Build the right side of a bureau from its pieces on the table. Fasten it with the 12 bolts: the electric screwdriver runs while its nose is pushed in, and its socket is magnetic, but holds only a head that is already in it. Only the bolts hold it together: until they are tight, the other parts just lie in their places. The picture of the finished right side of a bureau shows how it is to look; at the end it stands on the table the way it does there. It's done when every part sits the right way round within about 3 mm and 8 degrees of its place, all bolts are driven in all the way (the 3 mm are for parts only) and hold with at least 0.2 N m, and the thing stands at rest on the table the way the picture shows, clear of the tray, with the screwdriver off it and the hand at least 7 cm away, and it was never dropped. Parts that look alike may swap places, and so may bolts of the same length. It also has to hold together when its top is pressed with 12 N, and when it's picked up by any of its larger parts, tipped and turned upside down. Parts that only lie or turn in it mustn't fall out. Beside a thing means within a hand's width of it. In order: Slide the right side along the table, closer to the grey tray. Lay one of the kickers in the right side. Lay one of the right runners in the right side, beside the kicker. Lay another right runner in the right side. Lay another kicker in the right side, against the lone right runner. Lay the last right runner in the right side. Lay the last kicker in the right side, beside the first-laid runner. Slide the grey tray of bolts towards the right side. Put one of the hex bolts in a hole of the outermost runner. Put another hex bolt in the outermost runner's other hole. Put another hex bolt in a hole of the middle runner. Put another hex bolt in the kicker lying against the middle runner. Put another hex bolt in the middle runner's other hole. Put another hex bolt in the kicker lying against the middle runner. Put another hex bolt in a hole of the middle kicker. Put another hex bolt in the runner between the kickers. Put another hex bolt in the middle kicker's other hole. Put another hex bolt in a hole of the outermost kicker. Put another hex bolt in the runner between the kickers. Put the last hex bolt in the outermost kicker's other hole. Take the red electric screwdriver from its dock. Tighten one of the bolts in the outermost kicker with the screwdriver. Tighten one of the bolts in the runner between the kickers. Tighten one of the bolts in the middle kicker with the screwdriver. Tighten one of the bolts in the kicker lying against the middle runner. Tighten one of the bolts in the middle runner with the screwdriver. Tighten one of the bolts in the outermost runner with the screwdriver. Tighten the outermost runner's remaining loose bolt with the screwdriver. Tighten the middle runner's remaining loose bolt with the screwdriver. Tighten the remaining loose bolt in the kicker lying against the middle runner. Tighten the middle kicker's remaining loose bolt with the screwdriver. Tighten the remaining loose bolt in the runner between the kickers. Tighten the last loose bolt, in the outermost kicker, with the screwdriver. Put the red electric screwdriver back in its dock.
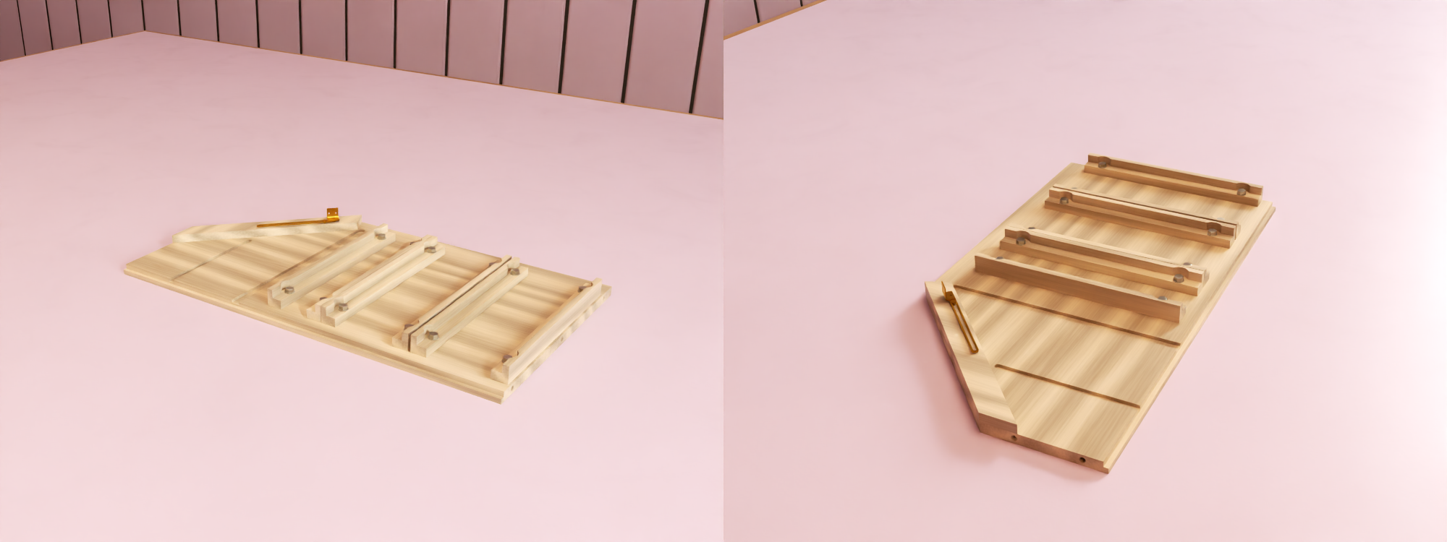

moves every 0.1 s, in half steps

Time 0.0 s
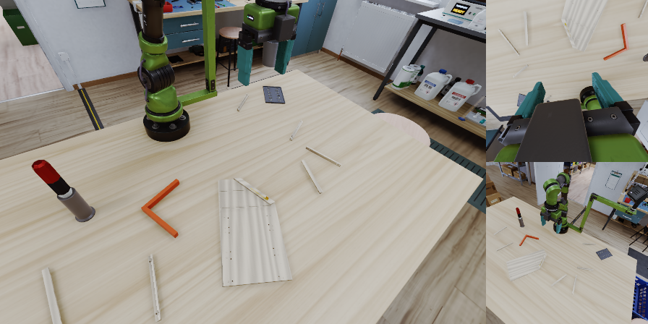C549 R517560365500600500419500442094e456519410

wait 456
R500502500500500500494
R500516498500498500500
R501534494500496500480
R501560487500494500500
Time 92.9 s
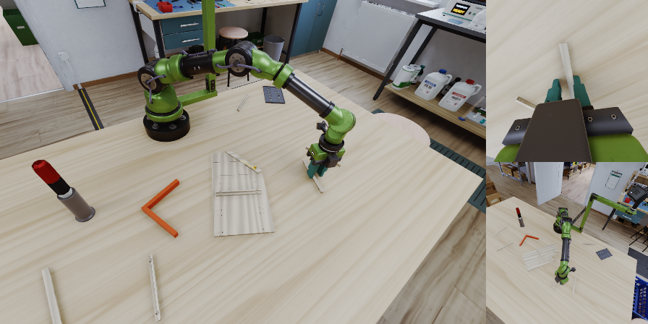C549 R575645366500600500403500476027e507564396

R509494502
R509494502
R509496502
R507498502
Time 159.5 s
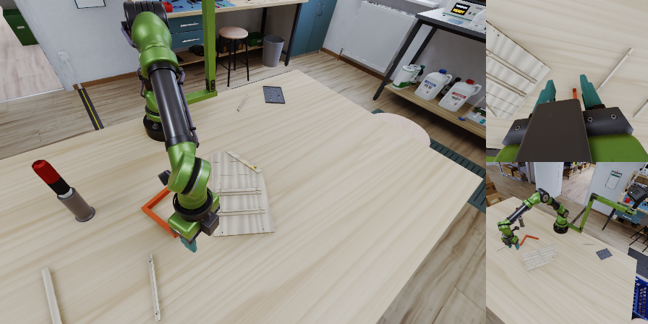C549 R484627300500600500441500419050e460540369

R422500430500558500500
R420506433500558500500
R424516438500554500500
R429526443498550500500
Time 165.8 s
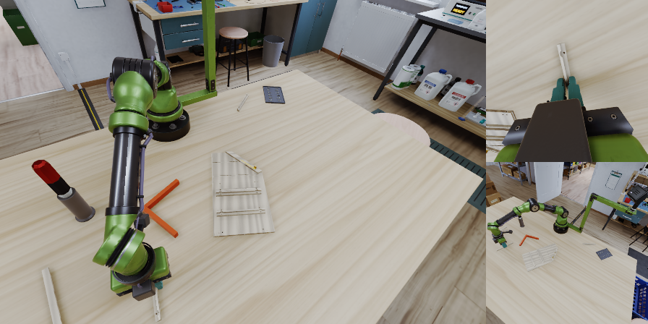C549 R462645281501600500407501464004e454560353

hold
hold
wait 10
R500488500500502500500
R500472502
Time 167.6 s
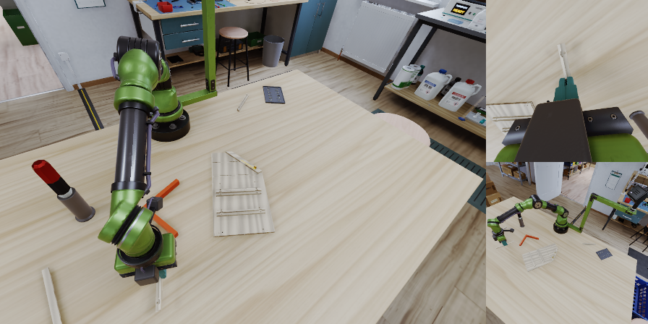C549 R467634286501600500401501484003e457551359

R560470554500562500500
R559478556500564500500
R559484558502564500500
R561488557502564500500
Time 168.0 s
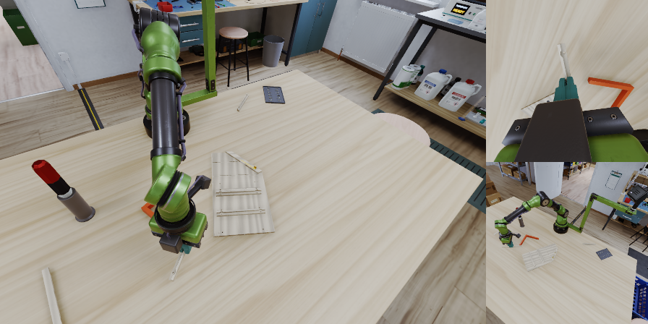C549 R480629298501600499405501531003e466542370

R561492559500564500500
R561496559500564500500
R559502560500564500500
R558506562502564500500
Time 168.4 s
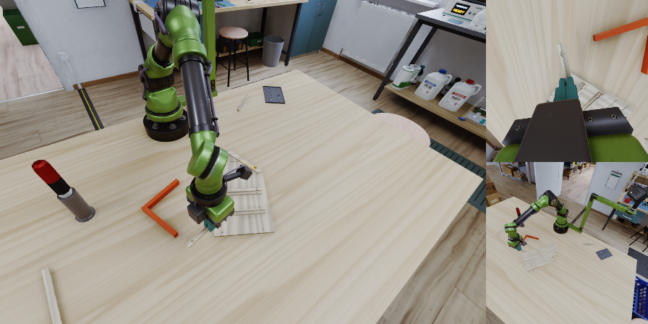C549 R494628311500600499430501572003e474538380

R557510565502564500500
R557516567500564500500
R554524563500562500500
R549530558500556500500
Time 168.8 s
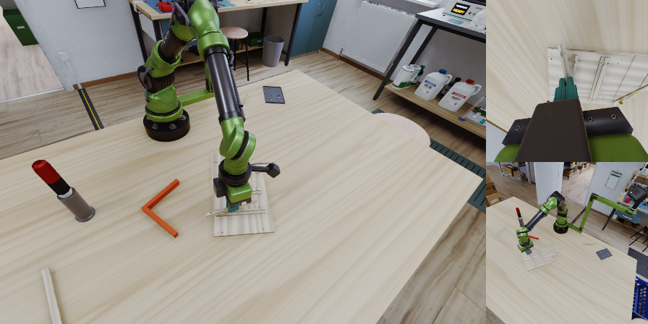C549 R506632325500600500471500596003e481536389

R534532541500540500500
R517530521500520500500
R506520507500508500500
hold
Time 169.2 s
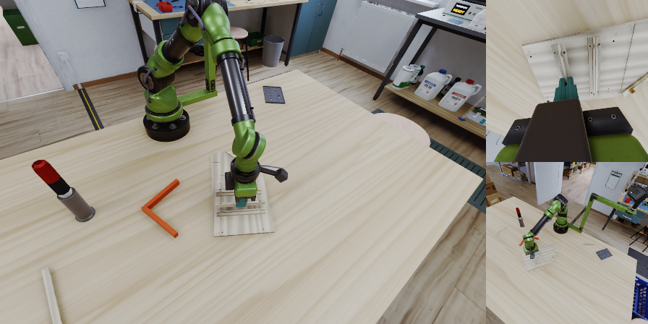C549 R511637331500600500490500599003e485538392

hold
hold
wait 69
R500504500
R500516500
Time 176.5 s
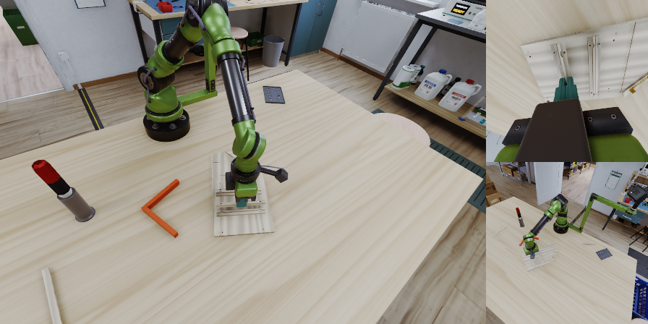C549 R511638331500600500490500599003e486538392

R500524500502500500500
R502522500
R501516498
R501510496
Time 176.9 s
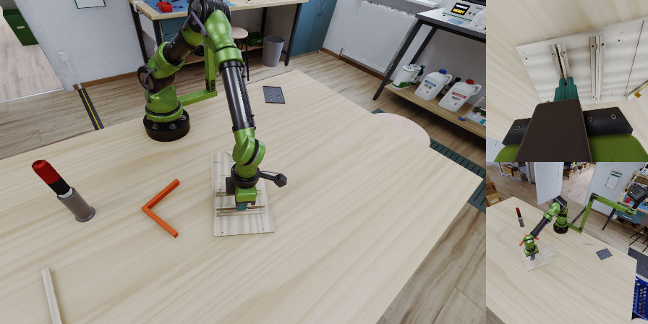C549 R511642331500600501490500599003e487541390

R499504496500500500514
R500502498500500500508
R500500500
hold
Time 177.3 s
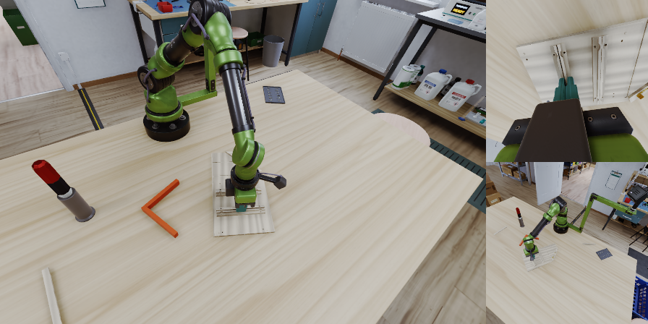C549 R511643331500600500490500599011e487541390

hold
hold
hold
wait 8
R500498500500500500515
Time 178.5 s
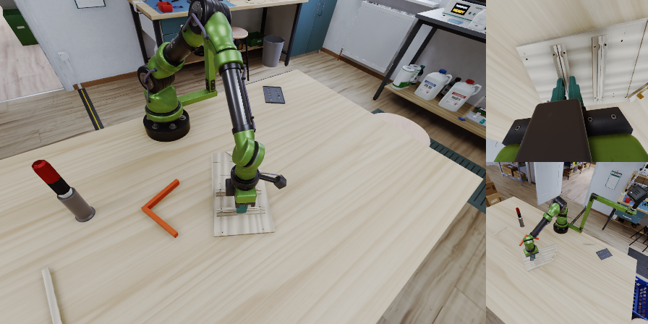C549 R511643331500600500490500599011e487541390

R500486500
R500474500500500500539
R500474500
R500480500
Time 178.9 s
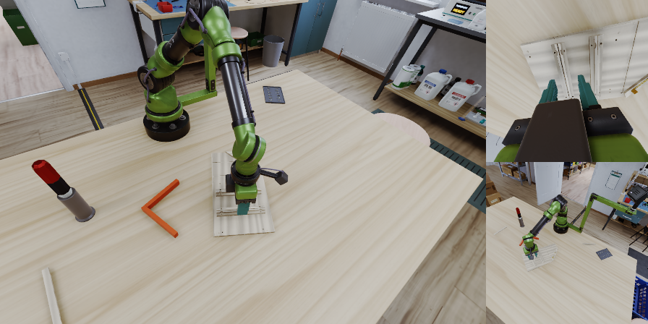C549 R511638331500600500490500599049e486539391

hold
hold
R500500500
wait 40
R498498499500498500500
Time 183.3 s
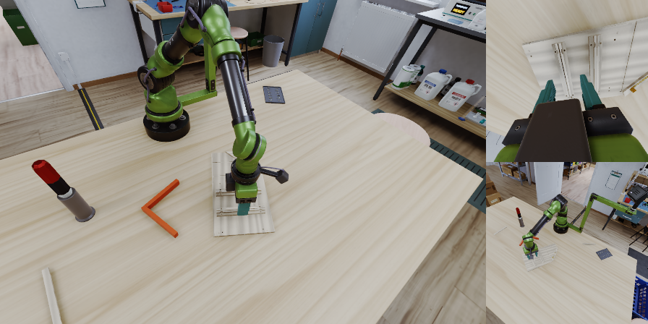C549 R511637331500600500490500599050e485539391

R487494489500492500500
R469488474500482502503
R449482461499470502500
R437476451499460502497
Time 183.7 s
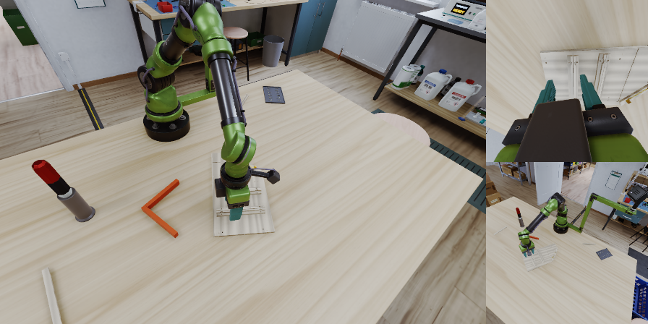C549 R503634324499600500473500596050e482538388

R428476447499454502500
R421480445499452502493
R419484445499452502500
R418486448499452502500
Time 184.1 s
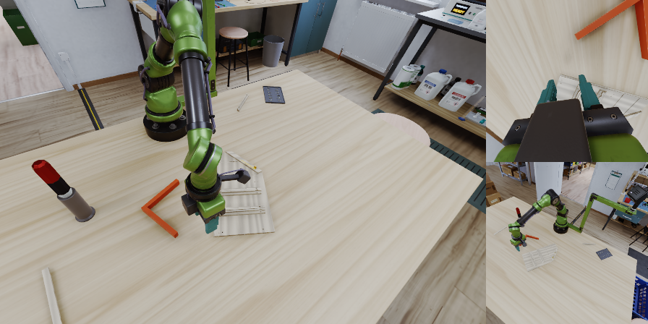C549 R486630312498600498441500581046e473536382

R416488450499452502500
R416492450497452503497
R415496454497452503500
R412498457497452503500
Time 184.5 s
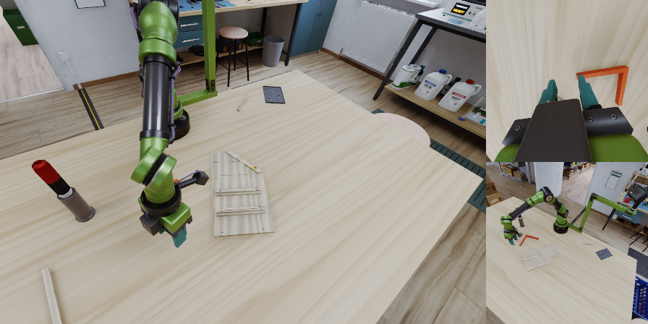C549 R467629302497600495416500555043e464537375

R410500460497450503500
R410502460496450501500
R407502463498450500500
R408504466498450500497
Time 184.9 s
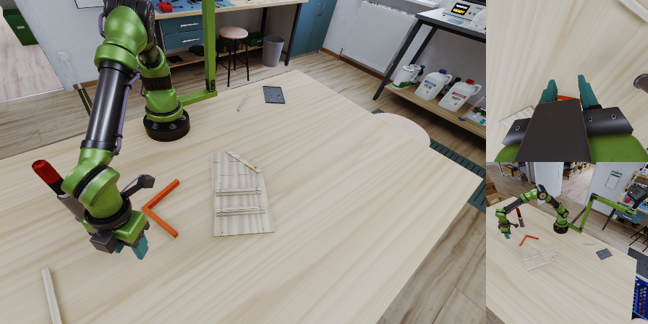C549 R450629294499600492403501525043e453538369

R408506468496450501507
R408508468496448501500
R409510472496446501500
R410514474496446499500
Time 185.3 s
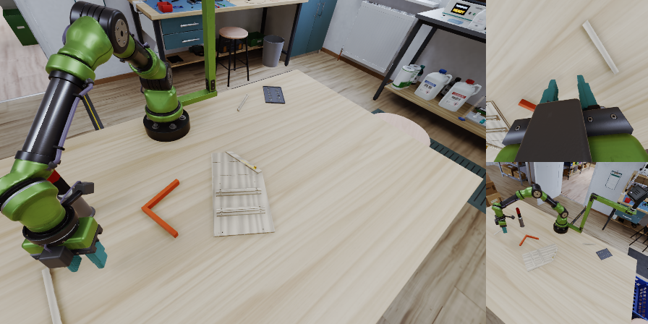C549 R428631287502599490402500481040e440542364

R408520477496448499500
R410524478496448499500
R418528483496450499500
R429530486498456499500
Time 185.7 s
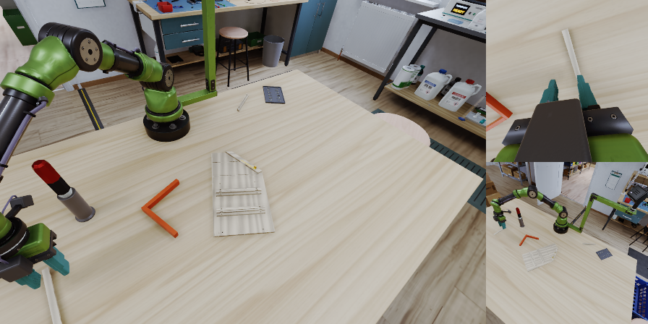C549 R411635283507599489413500450040e425549360

R455528490498472500500
R480524494498486500500
R496514499
hold
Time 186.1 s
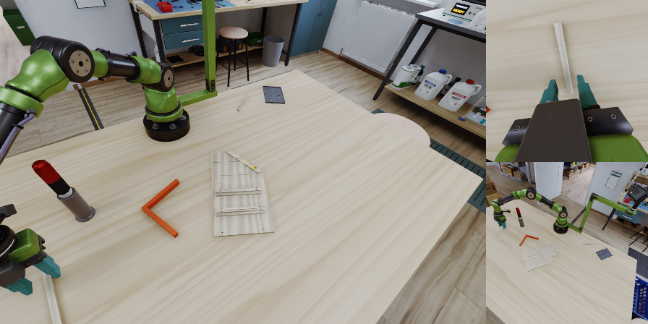C549 R404640282509599489421500438040e420555358

hold
hold
R500500500
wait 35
R500502500
R500512500
R500522500
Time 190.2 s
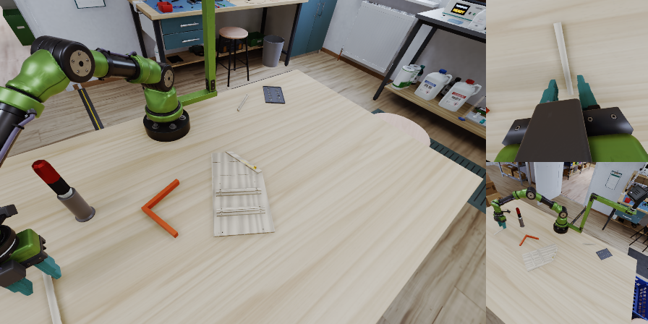C549 R404641282509599489421500438040e420555357

R500524500
R500520498
R500516498
R500514500
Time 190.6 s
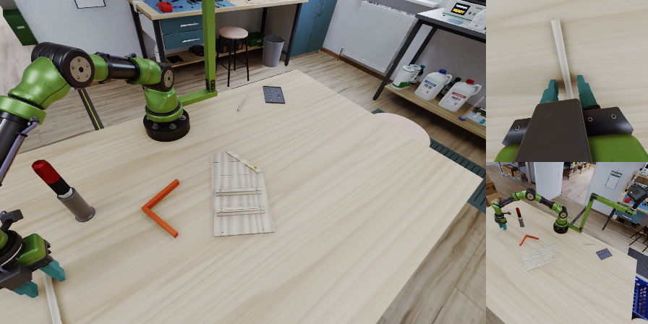C549 R404646282509599489421500438040e420557356

hold
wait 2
R500500500500500500469
hold
hold
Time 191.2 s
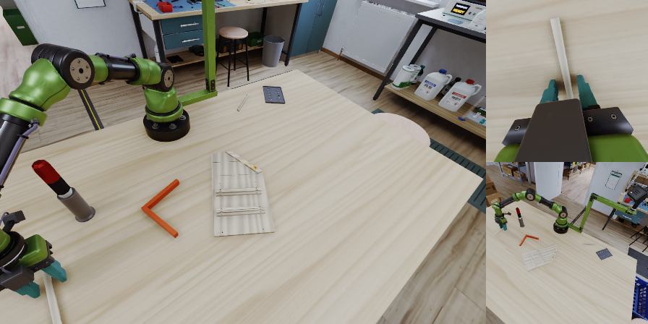C549 R404647282509599489421500438040e420557356

hold
hold
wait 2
R500500500500500500497
R505500503500500500497
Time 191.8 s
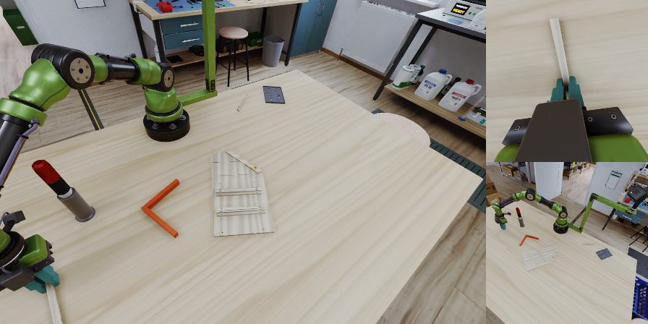C549 R404647282509599489421500438012e420557356

R513500509500500500497
R518500516500500500497
R521500520500500500505
R521500520
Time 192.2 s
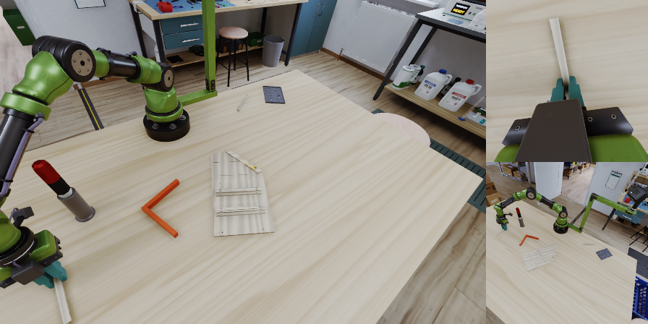C549 R407647284509599489421500438012e421554358

R521500520
R519500518
R518500516
R513500513500500500528
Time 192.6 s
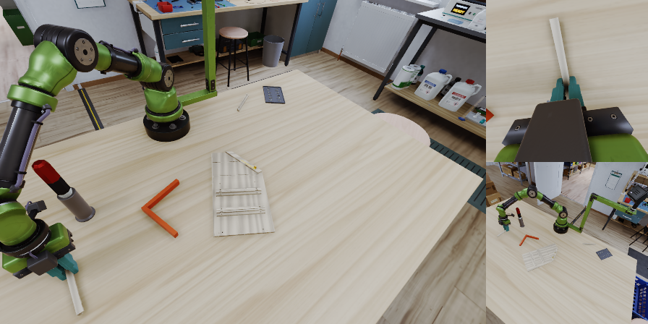C549 R412647289509599488421500438012e423550360

hold
hold
hold
R500500500
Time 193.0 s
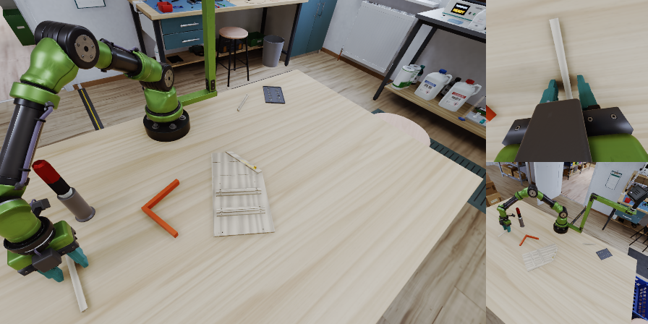C549 R413647289509599489421500438040e424549360

hold
R500492500
R500480500
R500472500
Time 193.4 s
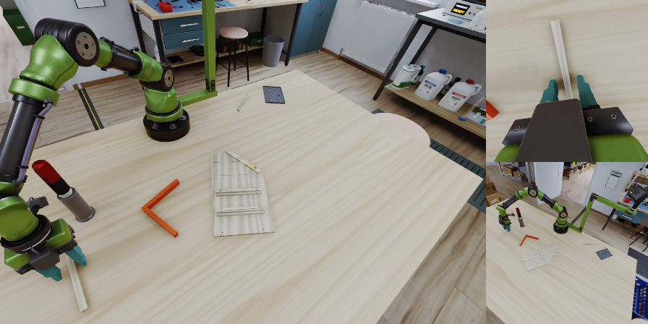C549 R413644289509599489421500438040e424548361

R500470500
R500478498
R500490500
hold
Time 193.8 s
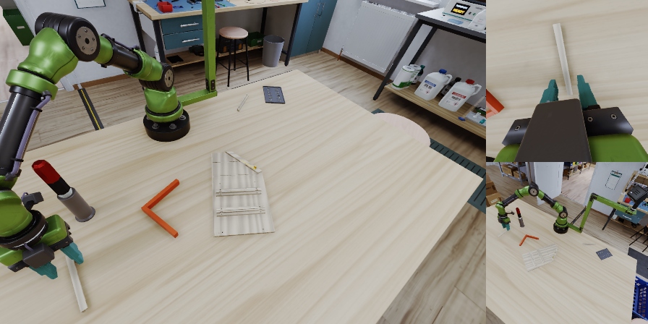C549 R413640289509599489421500438040e424546362

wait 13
R500498500
R500488498
R501476496502500501508
R509462487507500504500
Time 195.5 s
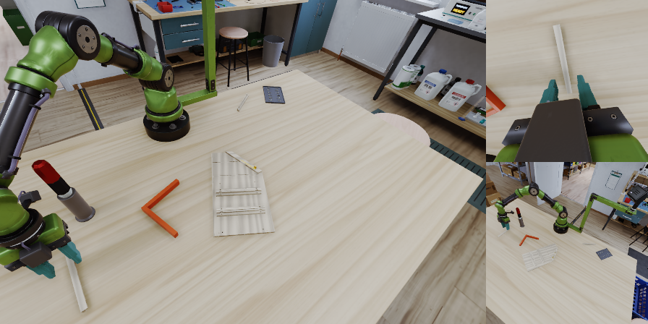C549 R413638289508599489421500438040e425545363

R518454479510500508510
R521472475513500511500
R520498473515500511500
R512518483
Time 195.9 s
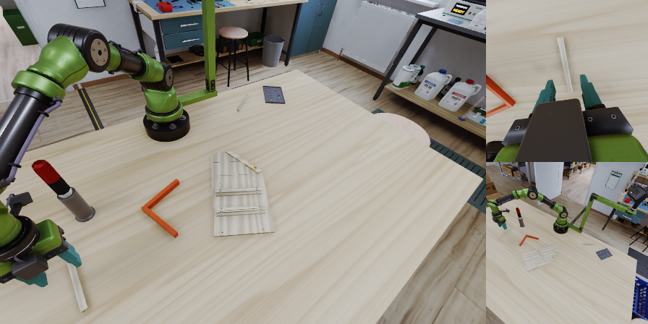C549 R416632285502600497421500438050e430551358

R505522495503500503500
R500516500
R500508500500500500500
hold
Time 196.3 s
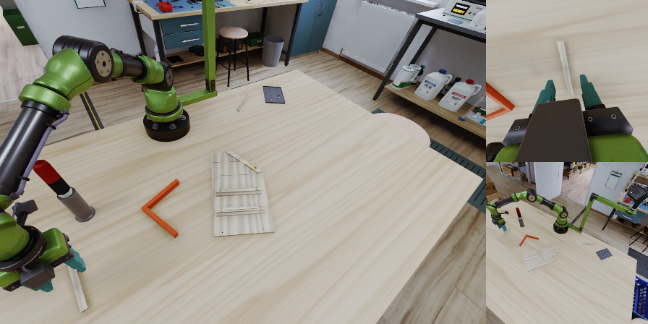C549 R418635283500600500421500438050e431553356

hold
hold
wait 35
R500504500500500500488
R498518499
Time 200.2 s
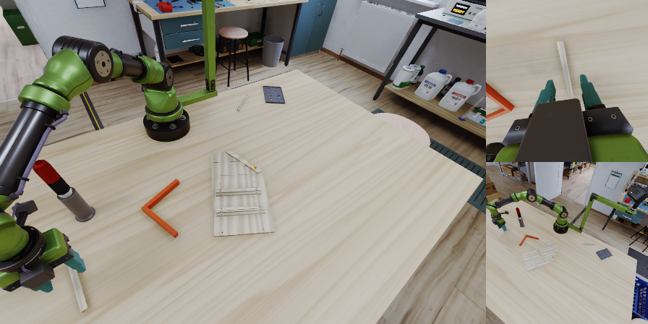C549 R417636283500600500421500438050e431553356

R497532497500500500477
R497536497
R498534499500500500486
R498526499
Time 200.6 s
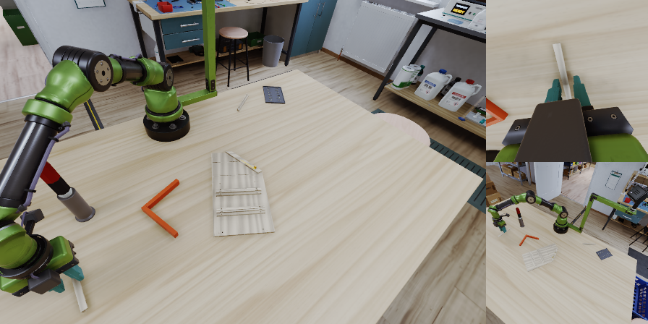C549 R417643283500600500421500439027e430557354

R500520500
R500514500
R500508500
R497502497
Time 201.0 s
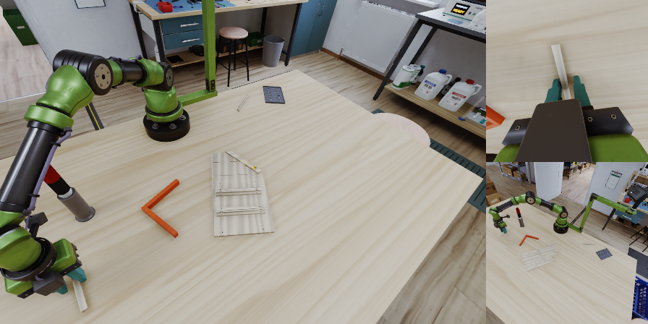C549 R417646282500600500421500439027e430558353

R495498495
R492496494
R492494494
R492494494
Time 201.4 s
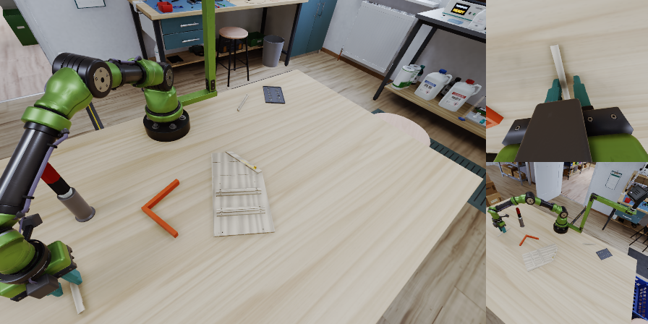C549 R415645281500600500421500438027e429560353

R493494496
R493496496
R492496494
R492498494
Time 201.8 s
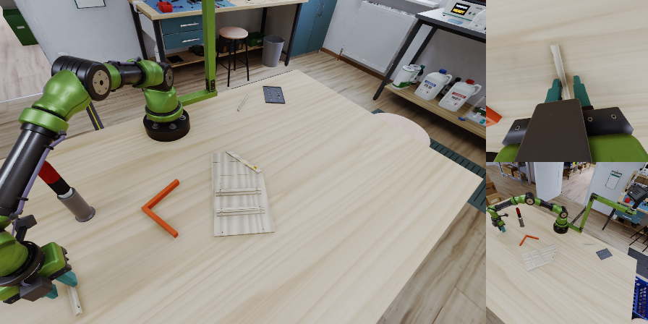C549 R414644280500600500421500438027e429561352

R495494497500500500508
R498486500
R503478503500502500524
R510478506
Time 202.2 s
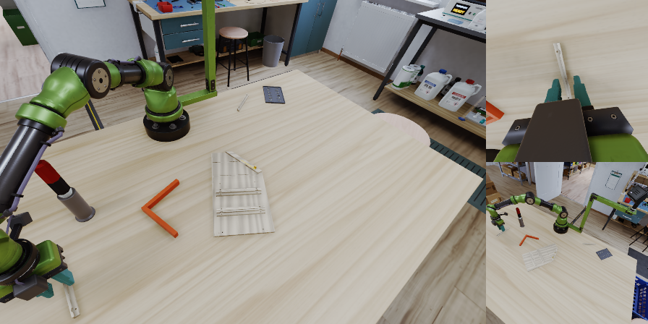C549 R414641280500600500421500439035e429560353

R510484508500500500500
R505494505
R502498501
hold
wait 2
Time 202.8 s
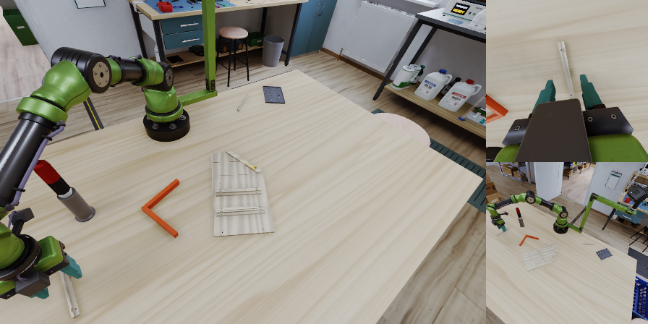C549 R415639281500600500421500439051e429558354

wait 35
R500504498500500500475
R497510497
R495516495500500500464
R493522496
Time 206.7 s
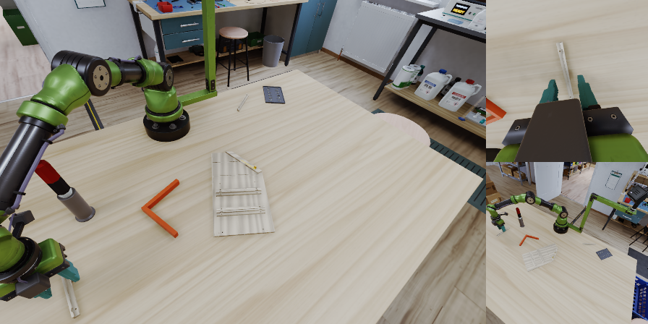C549 R414641280500600500421500439034e429559353

R495526497
R497522497
R500514498
hold
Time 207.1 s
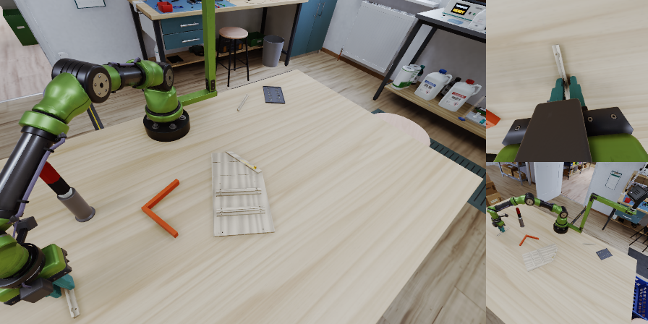C549 R413646280500600500421500439015e428562352

hold
hold
R500500500500498500486
hold
R500500500500500500500
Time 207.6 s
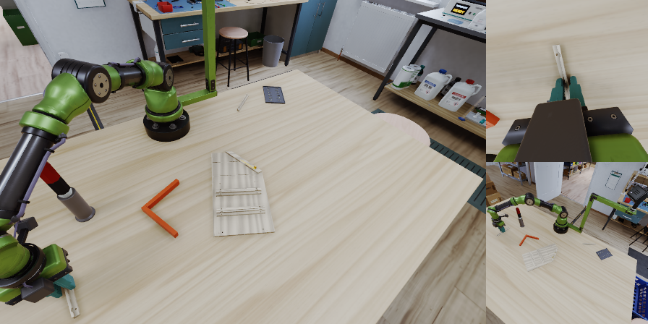C549 R414646280500600500421500438011e428562352

hold
hold
hold
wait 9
R500492500
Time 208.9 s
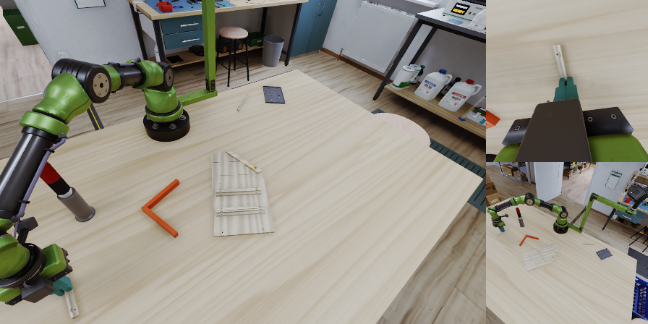C549 R414646280500600500421500438003e428562352

R502476500
R515458503500496500500
R539448507500488500500
R562448512500482500500
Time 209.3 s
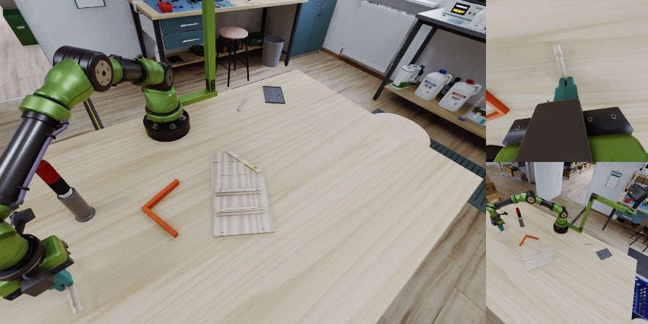C549 R417638281500600499424500435003e430557354

R582458515500476500500
R593468519500472500500
R597476520500472502500
R598482522500472502500
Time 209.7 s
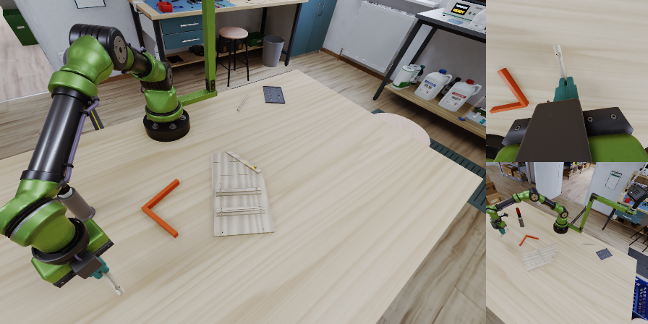C549 R439630285499600499440499420003e439548359

R598486524502472500500
R599488526502472500500
R599492528500474500500
R598496530500474500500
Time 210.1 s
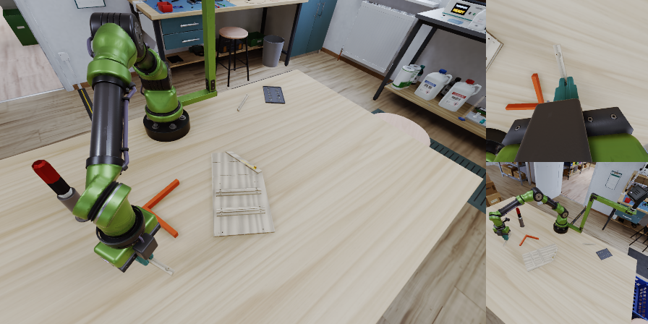C549 R458628290499600500455499411003e447544363

R596498531500472500500
R596500533500472500500
R595502535500474500500
R595504537500474498500
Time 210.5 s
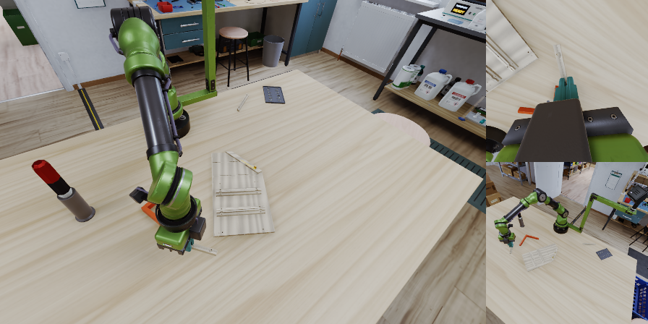C549 R481628298499600499477499403003e455542366

R594508539500472498500
R592514542500472500500
R590518542500472500500
R586522541500474500500
